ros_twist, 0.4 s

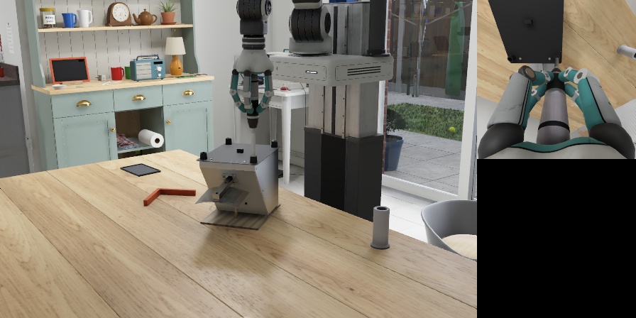R 491 277 339, 2 -1 -100, 31 95 0, 25, tips 0 -21 146, 19 -7 147, 11 16 146, -12 16 146, -20 -7 147. Base. Camera 1339 1481 571, -54 -81 -24, -83 56 -2

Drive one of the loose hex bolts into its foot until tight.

twist: {linear: {x: 0.004, y: 0.003, z: 0.000}, angular: {x: 0.00, y: 0.00, z: 0.00}}
gripper: {position: 0.010}
thumb: {thumb_x: 0.000, thumb_y: 0.000, thumb_z: 0.000}
index: {index_x: 0.000, index_y: 0.000, index_z: 0.000}
middle: {middle_x: 0.000, middle_y: 0.000, middle_z: 0.000}
ring: {ring_x: 0.000, ring_y: 0.000, ring_z: 0.000}
little: {little_x: 0.000, little_y: 0.000, little_z: 0.000}
cmd_vel: {linear: {x: 0.000, y: 0.000}, angular: {z: 0.000}}
